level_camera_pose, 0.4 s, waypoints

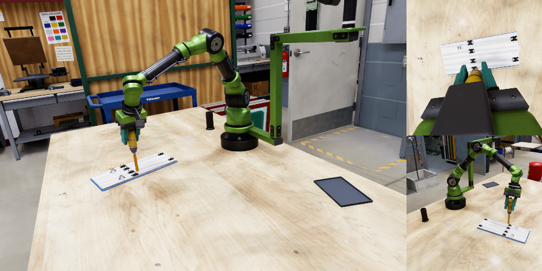R -293 325 950, -27 91 32, 76 0 65, 34. Camera 473, -3 33 94, 100 8 0
R427581488473591532576500565034

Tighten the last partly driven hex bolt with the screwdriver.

R426582487472591532576500566000
